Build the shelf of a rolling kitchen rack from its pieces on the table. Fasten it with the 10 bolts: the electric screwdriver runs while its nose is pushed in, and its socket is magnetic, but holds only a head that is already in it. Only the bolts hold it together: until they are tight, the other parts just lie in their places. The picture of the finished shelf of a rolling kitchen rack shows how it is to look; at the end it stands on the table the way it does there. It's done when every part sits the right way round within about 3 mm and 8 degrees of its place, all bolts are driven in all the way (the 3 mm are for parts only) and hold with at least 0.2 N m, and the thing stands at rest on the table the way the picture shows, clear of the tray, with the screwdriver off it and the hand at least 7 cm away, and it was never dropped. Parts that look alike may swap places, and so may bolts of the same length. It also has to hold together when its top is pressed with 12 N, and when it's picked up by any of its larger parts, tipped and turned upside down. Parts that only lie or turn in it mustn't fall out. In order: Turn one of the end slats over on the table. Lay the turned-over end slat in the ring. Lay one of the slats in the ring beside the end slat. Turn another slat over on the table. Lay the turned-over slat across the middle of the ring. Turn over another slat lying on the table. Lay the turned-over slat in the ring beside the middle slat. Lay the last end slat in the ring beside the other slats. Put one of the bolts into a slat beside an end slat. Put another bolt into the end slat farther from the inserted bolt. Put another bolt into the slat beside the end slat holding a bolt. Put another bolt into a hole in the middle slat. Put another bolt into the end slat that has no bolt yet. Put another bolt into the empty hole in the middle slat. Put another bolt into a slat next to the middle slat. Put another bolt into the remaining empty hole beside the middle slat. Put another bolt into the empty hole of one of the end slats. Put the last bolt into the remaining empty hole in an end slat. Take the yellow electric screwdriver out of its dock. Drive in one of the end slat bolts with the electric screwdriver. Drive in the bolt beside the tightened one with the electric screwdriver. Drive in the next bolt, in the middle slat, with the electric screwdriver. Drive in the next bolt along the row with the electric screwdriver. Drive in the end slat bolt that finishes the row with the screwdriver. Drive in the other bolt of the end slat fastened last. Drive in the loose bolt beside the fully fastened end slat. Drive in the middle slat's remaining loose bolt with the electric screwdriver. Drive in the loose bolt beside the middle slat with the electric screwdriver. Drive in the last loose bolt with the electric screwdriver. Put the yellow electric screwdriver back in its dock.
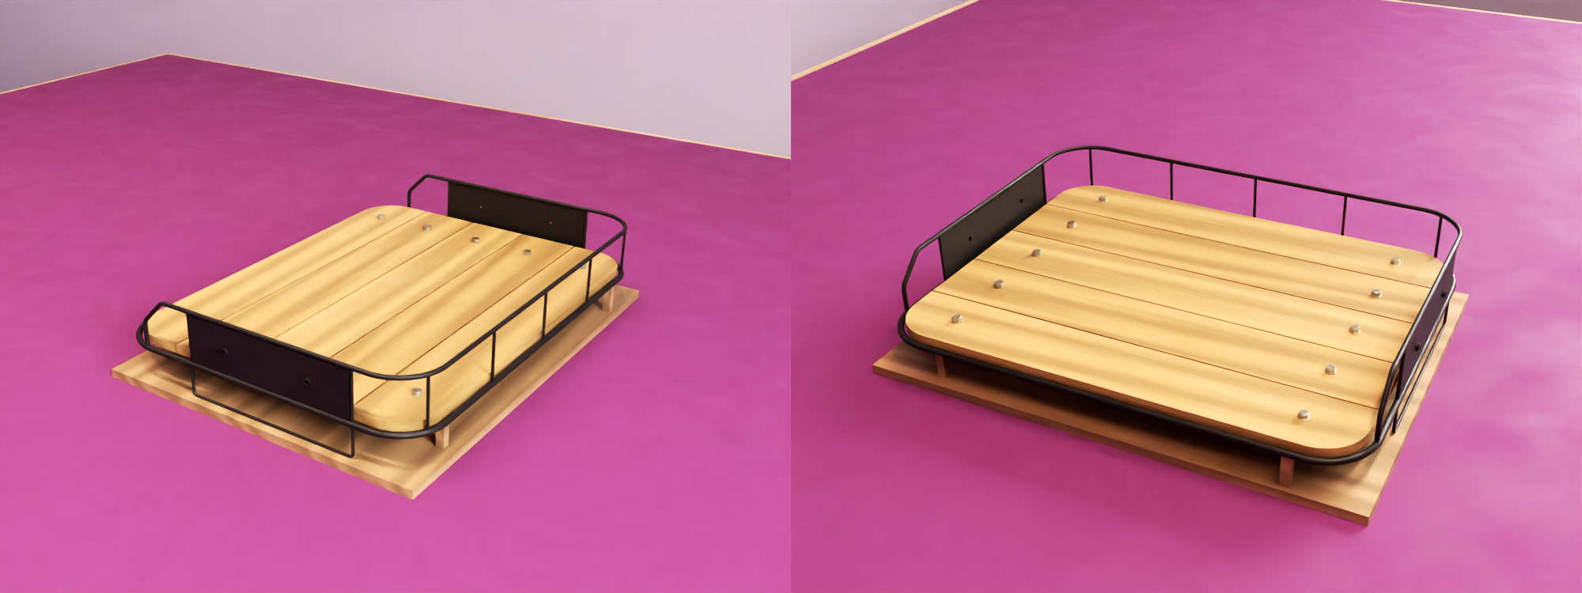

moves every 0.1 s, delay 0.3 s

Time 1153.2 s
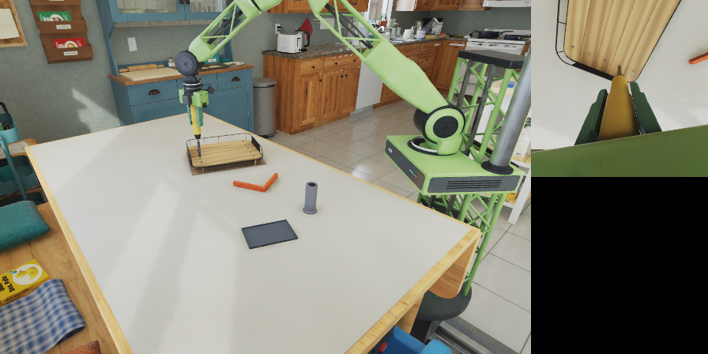C527 R432602565500600500583500444034e527474553

R505502484
R502502493
hold
R500500500
